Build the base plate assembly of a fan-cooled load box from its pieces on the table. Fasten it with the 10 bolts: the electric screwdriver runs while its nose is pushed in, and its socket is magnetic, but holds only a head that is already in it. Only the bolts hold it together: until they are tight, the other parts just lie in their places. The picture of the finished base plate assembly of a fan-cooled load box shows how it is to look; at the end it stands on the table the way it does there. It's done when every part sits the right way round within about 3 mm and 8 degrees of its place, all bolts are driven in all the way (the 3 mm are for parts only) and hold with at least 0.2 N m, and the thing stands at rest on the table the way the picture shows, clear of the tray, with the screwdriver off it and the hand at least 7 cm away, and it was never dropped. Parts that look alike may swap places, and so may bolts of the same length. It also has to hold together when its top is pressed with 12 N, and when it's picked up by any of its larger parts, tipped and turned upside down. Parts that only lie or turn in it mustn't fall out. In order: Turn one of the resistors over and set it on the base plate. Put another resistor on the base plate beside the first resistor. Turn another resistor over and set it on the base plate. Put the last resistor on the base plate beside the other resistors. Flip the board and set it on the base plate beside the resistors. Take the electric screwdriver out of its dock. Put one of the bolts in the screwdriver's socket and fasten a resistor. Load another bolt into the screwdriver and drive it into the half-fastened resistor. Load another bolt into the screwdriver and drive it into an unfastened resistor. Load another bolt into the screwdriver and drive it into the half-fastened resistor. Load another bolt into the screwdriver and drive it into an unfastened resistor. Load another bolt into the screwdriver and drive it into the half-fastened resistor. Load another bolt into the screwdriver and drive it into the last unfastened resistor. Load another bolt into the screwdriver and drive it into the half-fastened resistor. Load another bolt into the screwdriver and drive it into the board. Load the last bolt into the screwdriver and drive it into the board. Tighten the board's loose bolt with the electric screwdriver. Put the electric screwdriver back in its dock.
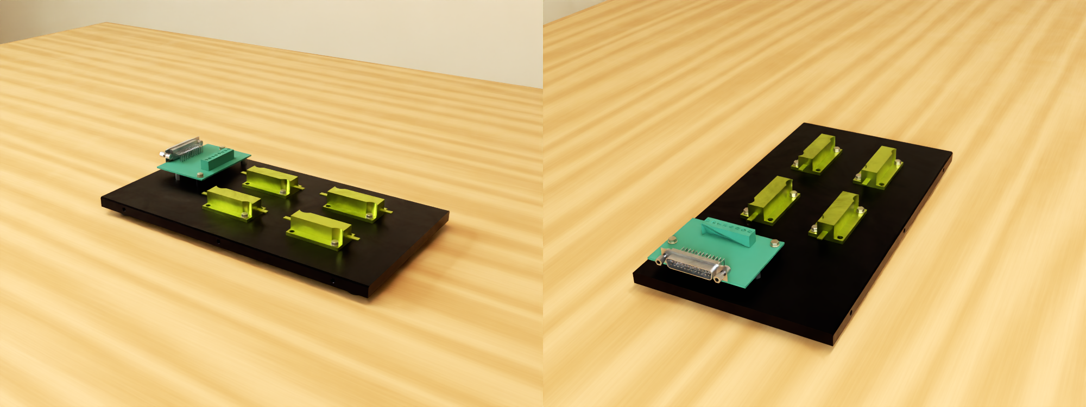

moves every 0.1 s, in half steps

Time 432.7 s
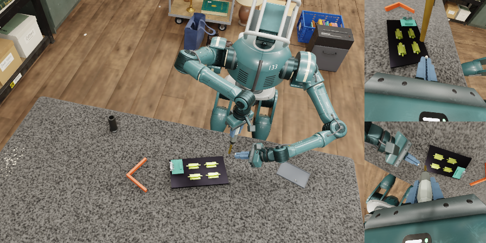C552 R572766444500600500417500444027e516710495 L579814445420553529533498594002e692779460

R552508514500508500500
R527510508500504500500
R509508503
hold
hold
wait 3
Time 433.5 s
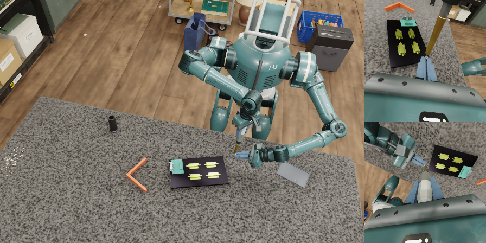C552 R578768445500600500415500447027e520710492 L579813445420553529533498594002e692779460

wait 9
R502504499
R502510499
R502512499
R500508500
R503504501
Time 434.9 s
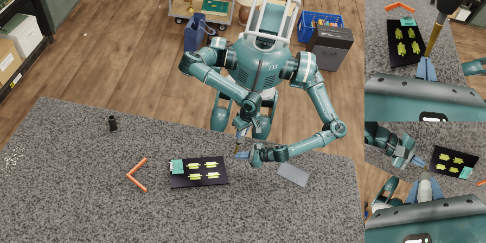C552 R578770445500600500415500447027e521711492 L579814445420553529533498594002e692779460

R504502499
R506502501
R504502499
R503502501501488497500
R500502500501474497500
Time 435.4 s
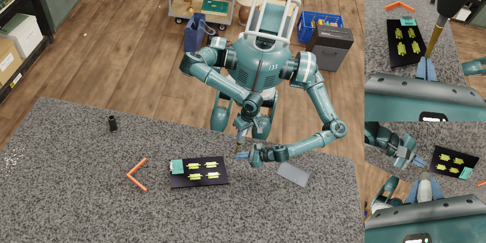C552 R579771445499600500416500446027e521711491 L579814445420553529533498594002e692779460

R498502501499464498500
R498502501499464498500 L500496500
R500502500500476500500 L500496500500500500490
R500502500500490500500
hold
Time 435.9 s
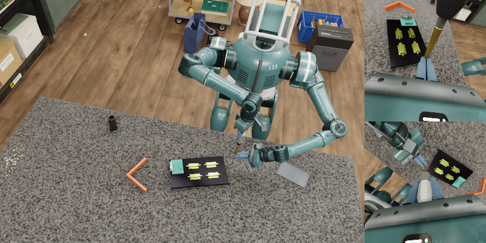C552 R579771445500600500433500426027e520713491 L579814445421554529533498594002e692779460

L500498500501500502504
hold
hold
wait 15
R498500501
R497498502500502500500
